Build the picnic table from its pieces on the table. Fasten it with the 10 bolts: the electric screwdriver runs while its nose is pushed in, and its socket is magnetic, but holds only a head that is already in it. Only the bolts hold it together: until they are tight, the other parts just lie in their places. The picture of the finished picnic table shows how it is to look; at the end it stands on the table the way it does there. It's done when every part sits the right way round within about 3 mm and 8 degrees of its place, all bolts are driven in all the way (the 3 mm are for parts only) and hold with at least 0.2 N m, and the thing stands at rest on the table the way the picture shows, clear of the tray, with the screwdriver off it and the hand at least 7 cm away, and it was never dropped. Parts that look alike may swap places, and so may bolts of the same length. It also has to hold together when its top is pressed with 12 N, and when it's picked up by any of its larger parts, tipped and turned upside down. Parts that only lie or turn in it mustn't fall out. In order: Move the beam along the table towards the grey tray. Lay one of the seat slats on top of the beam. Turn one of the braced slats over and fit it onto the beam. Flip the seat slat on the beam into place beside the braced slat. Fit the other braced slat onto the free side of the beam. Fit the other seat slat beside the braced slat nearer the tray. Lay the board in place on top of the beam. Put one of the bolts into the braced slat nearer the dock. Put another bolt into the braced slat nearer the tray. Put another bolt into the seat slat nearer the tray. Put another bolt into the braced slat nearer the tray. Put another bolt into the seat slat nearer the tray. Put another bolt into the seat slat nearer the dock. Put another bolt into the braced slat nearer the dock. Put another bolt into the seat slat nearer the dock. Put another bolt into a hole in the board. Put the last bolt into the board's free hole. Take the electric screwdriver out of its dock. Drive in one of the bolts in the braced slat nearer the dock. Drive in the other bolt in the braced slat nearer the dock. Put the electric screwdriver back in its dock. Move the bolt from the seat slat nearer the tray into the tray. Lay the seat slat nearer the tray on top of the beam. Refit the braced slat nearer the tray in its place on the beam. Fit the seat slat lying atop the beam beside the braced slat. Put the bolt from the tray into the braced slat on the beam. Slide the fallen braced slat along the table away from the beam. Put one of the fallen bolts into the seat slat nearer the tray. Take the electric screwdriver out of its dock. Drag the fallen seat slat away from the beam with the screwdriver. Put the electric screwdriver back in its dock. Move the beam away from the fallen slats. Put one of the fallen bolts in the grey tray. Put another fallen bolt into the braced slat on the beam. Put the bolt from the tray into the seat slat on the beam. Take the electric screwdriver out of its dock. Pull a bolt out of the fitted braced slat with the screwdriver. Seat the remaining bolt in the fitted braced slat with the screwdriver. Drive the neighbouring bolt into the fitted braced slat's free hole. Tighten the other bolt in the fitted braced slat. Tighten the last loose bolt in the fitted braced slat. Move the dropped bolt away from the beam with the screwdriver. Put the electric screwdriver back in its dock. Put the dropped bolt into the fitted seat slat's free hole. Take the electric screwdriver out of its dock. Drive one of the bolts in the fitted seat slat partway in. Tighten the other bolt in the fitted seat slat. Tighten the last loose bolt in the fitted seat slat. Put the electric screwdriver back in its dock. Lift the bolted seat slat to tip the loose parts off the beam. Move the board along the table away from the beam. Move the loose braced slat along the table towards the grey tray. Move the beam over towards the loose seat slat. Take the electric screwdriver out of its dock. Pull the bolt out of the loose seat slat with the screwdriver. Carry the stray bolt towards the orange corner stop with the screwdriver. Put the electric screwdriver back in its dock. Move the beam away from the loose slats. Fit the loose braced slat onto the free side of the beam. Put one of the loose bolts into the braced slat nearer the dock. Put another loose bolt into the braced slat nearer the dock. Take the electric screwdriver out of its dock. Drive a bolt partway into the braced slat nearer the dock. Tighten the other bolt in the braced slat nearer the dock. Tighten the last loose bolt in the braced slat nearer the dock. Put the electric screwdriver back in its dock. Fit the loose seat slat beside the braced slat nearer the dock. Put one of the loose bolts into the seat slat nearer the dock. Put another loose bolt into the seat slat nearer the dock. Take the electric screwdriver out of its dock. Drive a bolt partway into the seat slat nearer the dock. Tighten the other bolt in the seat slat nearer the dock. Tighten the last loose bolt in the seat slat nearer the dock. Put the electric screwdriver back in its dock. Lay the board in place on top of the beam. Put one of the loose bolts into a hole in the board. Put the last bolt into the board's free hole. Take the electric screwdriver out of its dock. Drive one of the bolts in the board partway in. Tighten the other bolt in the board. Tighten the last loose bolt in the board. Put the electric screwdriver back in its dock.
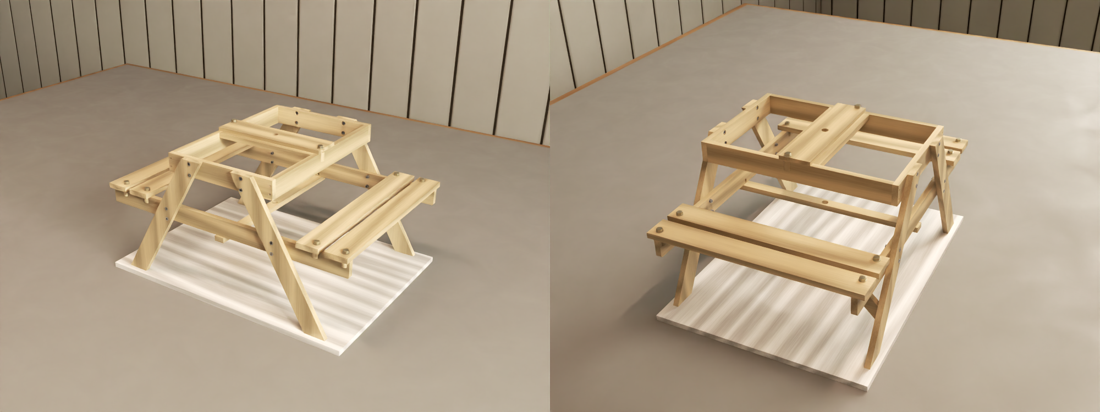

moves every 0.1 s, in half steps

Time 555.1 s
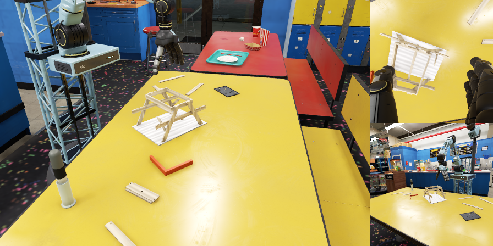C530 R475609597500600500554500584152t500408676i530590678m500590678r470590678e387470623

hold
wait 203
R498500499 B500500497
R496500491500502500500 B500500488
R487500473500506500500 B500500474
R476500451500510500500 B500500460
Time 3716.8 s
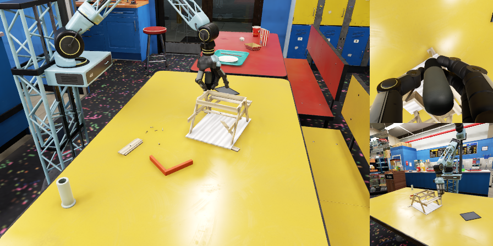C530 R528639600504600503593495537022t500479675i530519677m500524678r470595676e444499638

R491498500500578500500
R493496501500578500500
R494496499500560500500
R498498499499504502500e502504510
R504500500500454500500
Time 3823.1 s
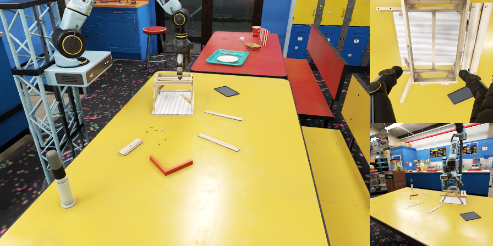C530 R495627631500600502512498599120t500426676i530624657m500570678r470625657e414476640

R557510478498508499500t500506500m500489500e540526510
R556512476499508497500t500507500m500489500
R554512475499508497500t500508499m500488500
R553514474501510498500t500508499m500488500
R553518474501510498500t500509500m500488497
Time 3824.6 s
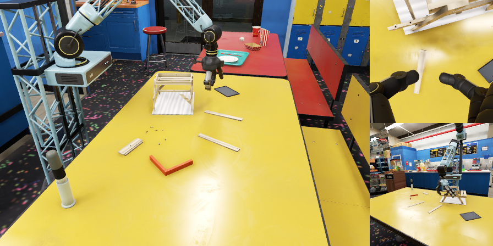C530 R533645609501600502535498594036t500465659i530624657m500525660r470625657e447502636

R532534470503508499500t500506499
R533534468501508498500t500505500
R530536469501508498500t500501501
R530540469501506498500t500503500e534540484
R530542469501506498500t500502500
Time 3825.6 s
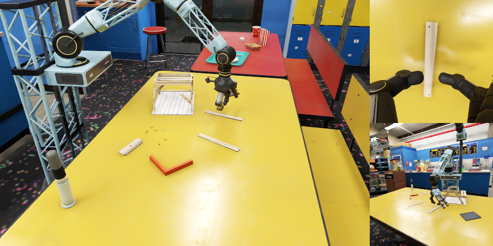C530 R549666594502600504546495588028t500473658i530624657m500524660r470625657e465524624

R505518491501502498500e506514497
R500510496
hold
hold
hold
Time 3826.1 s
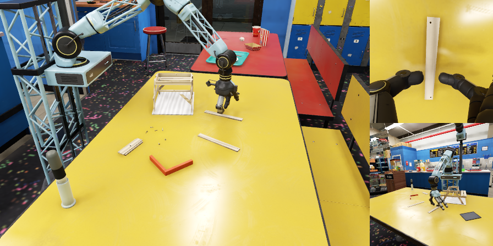C530 R549669593502600505547495588028t500473658i530624657m500524660r470625657e466526624

hold
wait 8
R500506500
R500518500
R498530499
R498536499
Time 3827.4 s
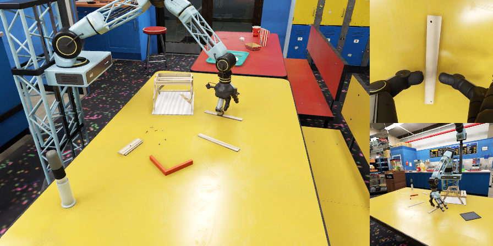C530 R549674593502600505547495588028t500473658i530624657m500524660r470625657e467528623

R500532500
R501522503501500498500
R501510503
hold
hold
Rt500501500m500498500
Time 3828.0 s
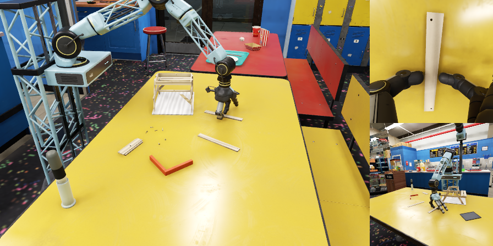C530 R549678593503600505547494588028t500473658i530624657m500524660r470625657e469531622

Rt500504500m500495500
Rm500495500
Rt500504500m500495500
Rt500503500m500495500
Rt500503500m500499500
Rt500500499m500498498r500499501
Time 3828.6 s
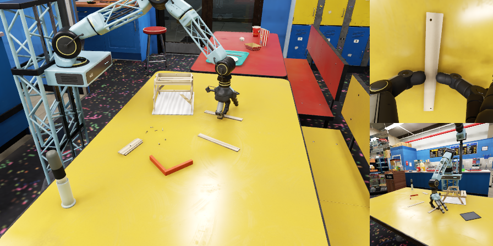C530 R549678593503600505547494588019t500477658i530624657m500519661r470625657e469531622

Rt500501498i500494505m500495497r500495505
Ri500493506r500493506
Rt500502499i500492506r500493506
Ri500492506r500492506
Ri500492506r500492506
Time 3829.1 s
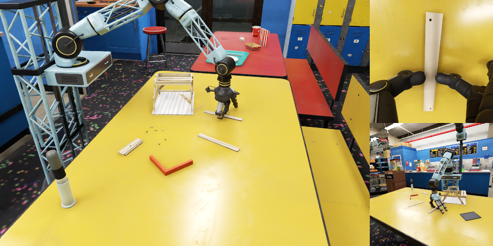C530 R549678593503600505547494588018t500477657i530614665m500518659r470616664e469531622

Ri500492505r500492506
Ri500492505r500492505
Ri500492505r500494504
Rt500503499i500492504m500495499
Ri500492505r500495503
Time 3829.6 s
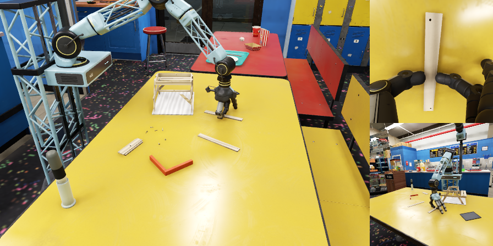C530 R549678593503600506547493588018t500477657i530606670m500518660r470608670e468530622

Rr500496502
R499502497
Rr500496502
Ri500495502r500495503
Rr500495503
Ri500495503r500495503
Rr500496502
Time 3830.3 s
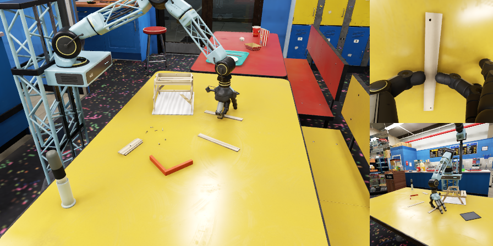C530 R549678593503600506547493588018t500477657i530605671m500518660r470605671e468530621

hold
Rr500496502
R499500497i500496502r500495502
R499494497
R498482499497506501500
R495468502499512502500i500497501e490484522
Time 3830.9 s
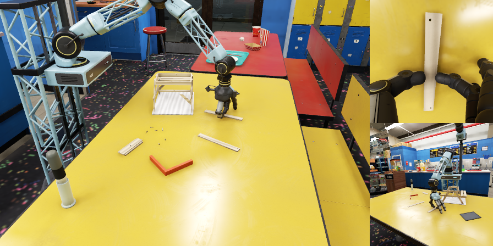C530 R549676593503600506549493587018t500477657i530601673m500518660r470600673e468529622

R486456509499522502500
R479452514499536502500
R471446516497552501500
R463446519497562501500
R460446524500566500500e460458558
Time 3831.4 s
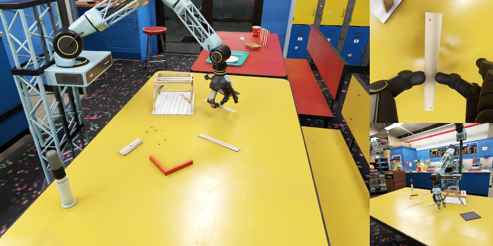C530 R543663596505600503578494562018t500477657i530600674m500518660r470600673e460518633

R460448524500566500500
R460450524499566502500
R461452522499566502500e461474561
R461456522499566502500m500495497
R460458524499568502500t500503499
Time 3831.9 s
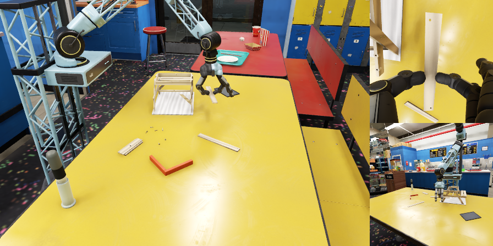C530 R533650602506600500599494510018t500477657i530600674m500518660r470600673e449509648

R460460524500568500500e459486560
R463464523500566500500
R463466523499566502500
R463468523499566502500e462500559
R461470522499566502500
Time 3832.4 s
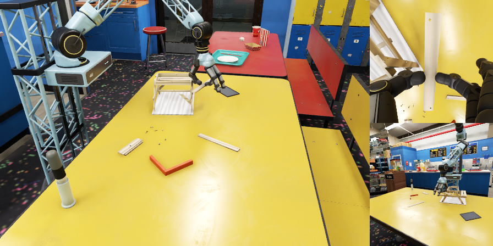C530 R523640608505600496585494448018t500477658i530600674m500517660r470600673e437506664

R461472522499568502500
R464472521499568502500e465506554
R461474522499566502500
R460478524500564500500e466510550
R462482520500564500500
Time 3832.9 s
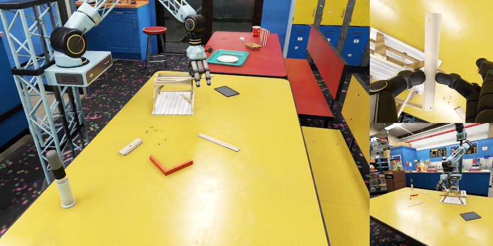C530 R511632615502600494532493405018t500477658i530600674m500517660r470600673e427507678

R470490518499556502500
R476502515499544502500e486520531
R485514508500528500500
R489522503502514501500
R496520500
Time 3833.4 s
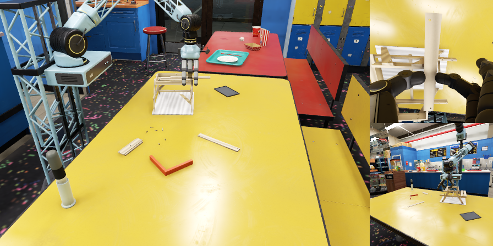C530 R505633618499600493496493400018t500477658i530600674m500517660r470600673e424511684

R500514500
R499508502
Rm500496498
hold
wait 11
R500502500
